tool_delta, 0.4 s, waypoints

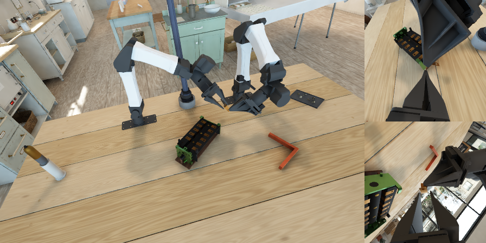R 134 525 610, 57 47 -67, 76 -62 21, 23. L 164 543 602, -76 62 -21, 1 34 94, 0. Camera 682, -8 70 71, 99 11 0

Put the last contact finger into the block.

R500500500499499499493 L500500500
